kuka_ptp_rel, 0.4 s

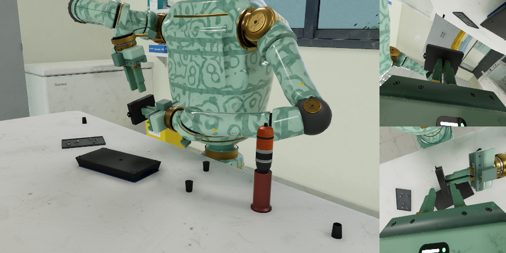R joints 113 14 -97 104 -94 100 -122, 366 -1 232, -27 2 -96, 5 100 1, 36. L joints 32 49 -57 118 148 -38 109, 350 23 161, 0 -100 0, 97 0 -24, 5. Torso joints 278. Base. Camera 967 913 395, -64 -72 -25, -75 66 0

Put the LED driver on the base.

R: PTP_REL {A1 -12.77, A2 9.07, A3 12.78, A4 5.29, A5 -6.50, A6 3.57, A7 15.17}
L: PTP_REL {A1 -0.14, A2 -0.09, A3 0.02, A4 -0.21, A5 0.09, A6 -0.15, A7 -0.15}
L: GRIP(0.2)
SET_torso({t1 1.1})
